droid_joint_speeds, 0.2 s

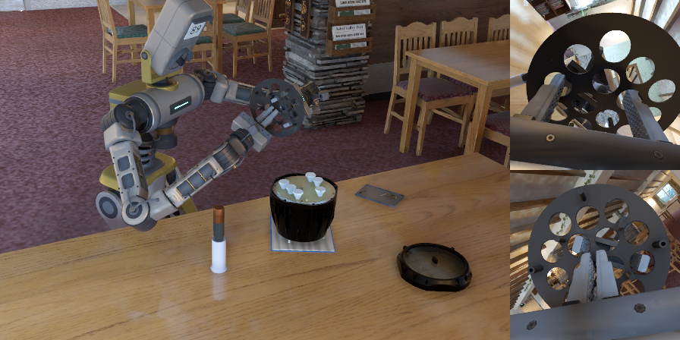R joints 40 32 -32 114 127 -27 -25, 448 -13 386, 22 90 38, 87 0 -50, 6. L joints 67 40 -49 97 137 -48 5, 467 14 383, 1 -100 0, -53 0 85, 71. Torso joints 347. Base. Camera 1179 -1481 991, -42 79 -44, 88 48 2

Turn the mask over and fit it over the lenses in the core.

[0.00, 0.00, 0.00, 0.00, 0.00, 0.00, 0.00, 1.00, 0.00, 0.00, 0.00, 0.00, 0.00, 0.00, 0.00, 0.72, 0.000, 0.000, 0.000, 0.00]
